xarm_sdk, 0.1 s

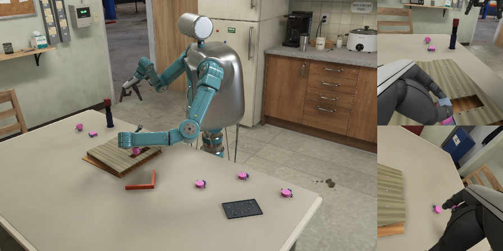R 464 -96 244, 0 0 -100, 100 0 0, 72, tips 15 -12 123, 15 105 124, 6 44 74. L 454 240 121, -49 -51 -71, -72 69 0, 4, tips 15 -34 124, 16 -61 125, 7 -45 63. Base. Camera 385 1691 899, -13 -89 -43, -99 15 -3
right.set_servo_cartesian([463.8, -95.7, 243.9, 180.0, -0.2, 90.0])
right.set_gripper_position(636)
right.move_thumb(15.1, -12.3, 123.0)
right.move_index(15.2, 105.4, 123.7)
right.move_middle(6.2, 43.7, 74.3)
left.set_servo_cartesian([454.3, 240.4, 121.2, -180.0, -45.1, -134.0])
left.set_gripper_position(36)
left.move_thumb(14.9, -33.7, 124.1)
left.move_index(15.6, -60.8, 125.1)
left.move_middle(6.6, -44.8, 62.8)
base.move(0.0, 0.0, 0.0)

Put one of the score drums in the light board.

right.set_servo_cartesian([462.8, -94.8, 244.4, 179.9, -0.1, 90.0])
right.move_thumb(15.0, -11.9, 123.1)
right.move_index(15.6, 105.6, 124.2)
right.move_middle(6.6, 43.5, 73.8)
left.set_servo_cartesian([453.5, 241.1, 121.4, -179.8, -45.1, -134.0])
left.set_gripper_position(0)
left.move_thumb(16.1, -45.2, 120.7)
left.move_index(17.3, -49.6, 121.6)
left.move_middle(6.6, -44.8, 62.7)
base.move(8.9, -14.2, -3.4)
